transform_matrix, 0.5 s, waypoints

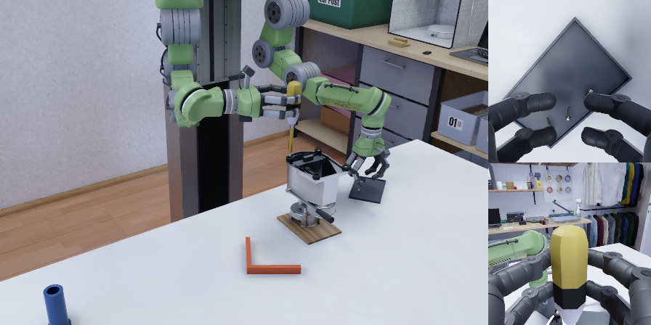R 497 -110 1125, 35 94 -7, 94 -35 -1, 26, tips 18 -21 146, 18 21 145, -18 21 146, -18 -21 146. L 482 216 799, -1 0 -100, -22 -98 0, 24, tips 18 20 131, 18 -20 131, -18 -20 131, -18 19 131. Base. Camera 1478 -949 1597, -73 51 -45, 57 82 1
right matrix: 0.028 0.938 0.346 0.497 0.062 -0.347 0.936 -0.110 0.998 -0.005 -0.068 1.125; gripper: 0.026; thumb: 0.018 -0.021 0.146; index: 0.018 0.021 0.145; middle: -0.018 0.021 0.146; ring: -0.018 -0.021 0.146
left matrix: 0.976 -0.216 -0.006 0.482 -0.216 -0.976 0.004 0.216 -0.007 -0.003 -1.000 0.799; gripper: 0.024; thumb: 0.018 0.020 0.131; index: 0.018 -0.020 0.131; middle: -0.018 -0.020 0.131; ring: -0.018 0.019 0.131
base: 0.000 0.000 0.000

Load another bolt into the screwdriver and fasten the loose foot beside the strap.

right matrix: 0.027 0.938 0.346 0.498 0.061 -0.347 0.936 -0.109 0.998 -0.004 -0.067 1.115; gripper: 0.011; thumb: 0.018 0.011 0.129; index: 0.017 -0.024 0.118; middle: -0.019 -0.025 0.117; ring: -0.019 0.024 0.117
left matrix: 0.976 -0.216 -0.006 0.482 -0.216 -0.976 0.004 0.216 -0.007 -0.002 -1.000 0.799; thumb: 0.018 0.020 0.132; ring: -0.018 0.020 0.131
